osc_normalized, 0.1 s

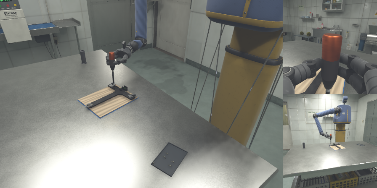R 575 -507 191, 89 45 -9, 45 -89 1, 26, tips 0 -25 176, 15 23 178, -15 23 177. Base. Camera 1064 524 669, -48 -69 -54, -82 57 0

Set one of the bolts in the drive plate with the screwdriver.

[-0.003, -0.007, -0.004, 0.000, 0.000, 0.000, 0.85, 0.000, 0.000, 0.000, 0.000, 0.000, 0.000, 0.000, 0.000, 0.000, 0.000, 0.000, 0.000]
